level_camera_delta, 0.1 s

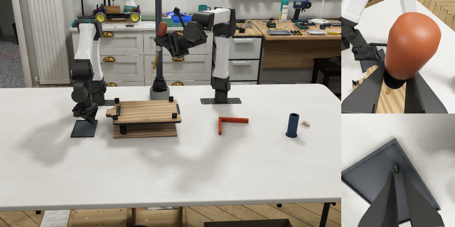R -339 813 1571, 0 100 -2, 95 -1 -31, 13. L -48 474 1644, -89 39 25, 40 38 83, 29. Camera 835, 0 44 90, 100 0 0

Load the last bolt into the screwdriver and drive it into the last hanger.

R500501500500500500501 L500500500500500500490
